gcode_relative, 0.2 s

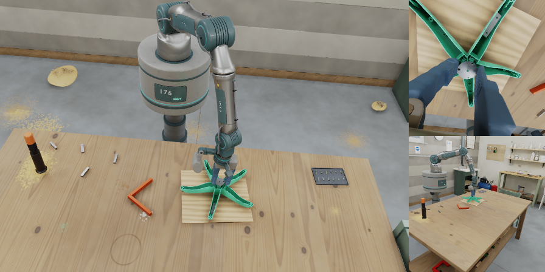R 529 235 82, 1 -12 -99, 13 -98 12, 38. Base. Camera 1497 188 1283, -71 -1 -70, -7 100 6

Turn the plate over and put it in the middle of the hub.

G91 G1 X0.4 Y-0.2 Z-5.0 A-0.5 B-0.3 C0.3 S36.7
